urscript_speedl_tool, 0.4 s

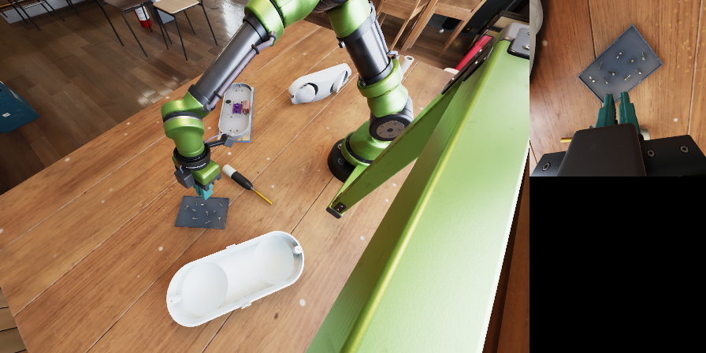R -161 434 187, -11 98 -17, -83 1 56, 10. Camera 527, 0 88 47, 100 0 0

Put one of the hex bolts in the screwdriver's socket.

speedl(in_tool([-0.012, -0.016, 0.027, 0.31, 0.17, -1.26]), a=5)
rq_move(228)
